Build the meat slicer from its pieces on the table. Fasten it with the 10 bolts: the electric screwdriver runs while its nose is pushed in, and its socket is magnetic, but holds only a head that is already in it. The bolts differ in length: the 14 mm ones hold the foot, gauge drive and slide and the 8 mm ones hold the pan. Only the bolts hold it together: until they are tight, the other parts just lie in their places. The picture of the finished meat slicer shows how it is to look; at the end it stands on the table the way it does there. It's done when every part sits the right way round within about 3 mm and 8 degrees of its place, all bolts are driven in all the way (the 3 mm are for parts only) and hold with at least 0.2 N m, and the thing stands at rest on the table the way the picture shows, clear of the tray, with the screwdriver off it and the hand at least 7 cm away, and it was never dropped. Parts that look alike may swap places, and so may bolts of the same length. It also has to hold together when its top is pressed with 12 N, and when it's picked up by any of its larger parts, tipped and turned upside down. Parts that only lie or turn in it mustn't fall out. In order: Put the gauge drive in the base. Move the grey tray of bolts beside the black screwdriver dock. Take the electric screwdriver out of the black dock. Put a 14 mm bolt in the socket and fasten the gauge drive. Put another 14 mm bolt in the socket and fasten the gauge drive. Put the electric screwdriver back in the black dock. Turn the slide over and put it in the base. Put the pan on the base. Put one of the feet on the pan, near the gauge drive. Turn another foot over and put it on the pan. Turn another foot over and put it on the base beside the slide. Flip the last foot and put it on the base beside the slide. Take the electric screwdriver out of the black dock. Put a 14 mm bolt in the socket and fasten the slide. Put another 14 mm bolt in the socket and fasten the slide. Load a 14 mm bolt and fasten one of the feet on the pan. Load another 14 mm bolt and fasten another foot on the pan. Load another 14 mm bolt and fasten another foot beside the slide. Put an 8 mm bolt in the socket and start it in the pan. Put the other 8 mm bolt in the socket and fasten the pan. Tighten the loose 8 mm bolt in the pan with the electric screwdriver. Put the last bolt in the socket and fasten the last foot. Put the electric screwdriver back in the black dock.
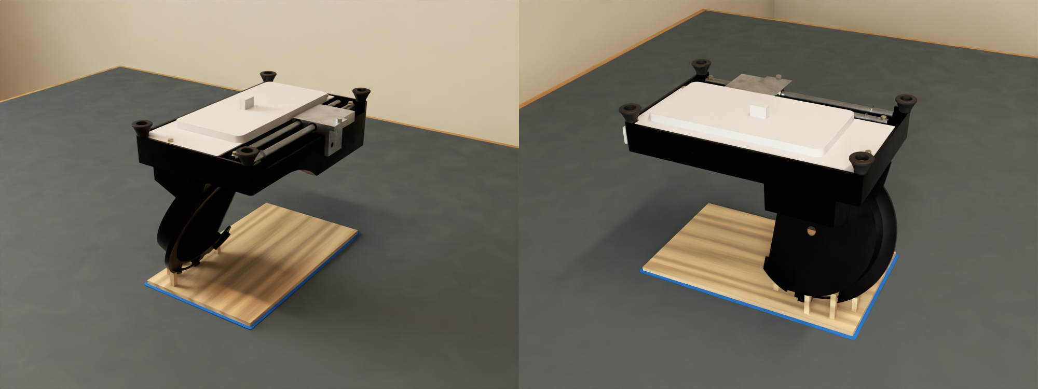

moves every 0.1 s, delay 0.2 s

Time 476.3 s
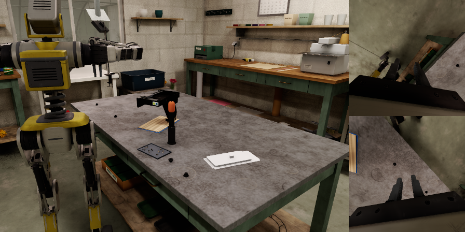C520 R375580663500600499400500492024e442539639 L272584658500600499553501585038e247535591

R508500500500502500500 L507500506500502500500 B500500551
R508500500500502500500 L508500507500502500500 B500500546
R510500500500502500500 L508500508500502500500 B500500540
R511500500500502500500 L508500508500502500500 B500500534
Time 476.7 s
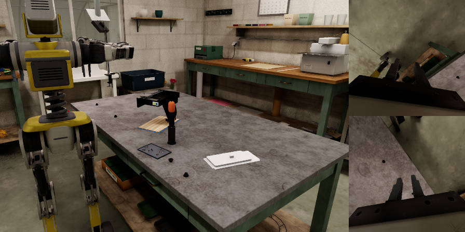C520 R358580664500600499403500477024e427539651 L256584644500600499540501591038e243535574

R511500500500503500500 L509500509500503500500 B500500528
R511501501500503500500 L509500510500503500500 B500500523
R510501501500502500500 L509500510500503500500e507496510 B500500517
R511500501500503500500 L509500510500503500500 B500500510
